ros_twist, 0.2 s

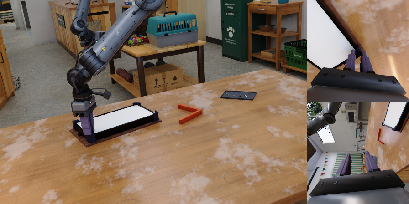R 144 -202 273, -27 96 -7, 20 -2 -98, 42. L 434 183 56, 0 0 -100, 67 75 0, 19. Base. Camera 741 1370 583, -41 -84 -35, -88 47 -10

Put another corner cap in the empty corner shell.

right_twist: {linear: {x: 0.000, y: 0.000, z: 0.000}, angular: {x: 0.00, y: 0.00, z: 0.00}}
right_gripper: {position: 0.042}
left_twist: {linear: {x: 0.004, y: 0.004, z: 0.002}, angular: {x: 0.00, y: 0.00, z: 0.00}}
left_gripper: {position: 0.016}
cmd_vel: {linear: {x: 0.000, y: 0.000}, angular: {z: 0.00}}
